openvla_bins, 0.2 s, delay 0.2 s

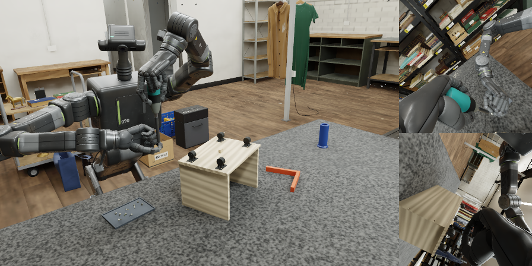R -120 51 977, 93 28 -23, 32 -37 87, 0, tips 18 39 106, 19 52 108, 6 44 67, -10 42 59, -21 40 54. L -134 -101 909, 4 93 36, 82 -24 52, 29, tips 16 -23 124, 24 -67 125, 6 -67 125, -10 -43 56, -22 -42 51. Base. Camera 600, -4 -93 -35

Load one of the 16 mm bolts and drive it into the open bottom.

128 128 128 128 128 128 0 128 128 128 128 128 128 128 128 128 128 128 128 128 128 128 128 131 130 128 128 128 38 128 128 128 128 128 128 128 128 128 128 128 128 128 128 128 128 128 128
